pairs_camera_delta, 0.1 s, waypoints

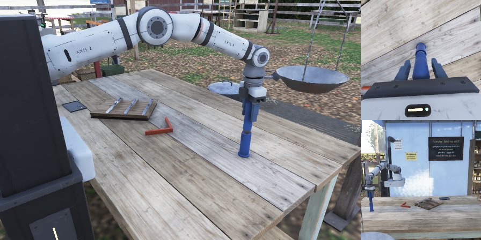R 262 -18 955, 2 90 44, 29 42 -86, 52. Base. Camera 578, 0 -90 -44

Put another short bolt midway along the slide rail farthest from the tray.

position x=+0 y=-7 z=-3 rotation rx=+0.0 ry=+0.2 rz=-0.3 | base forward=+0 left=+0 turn_left=+0.0
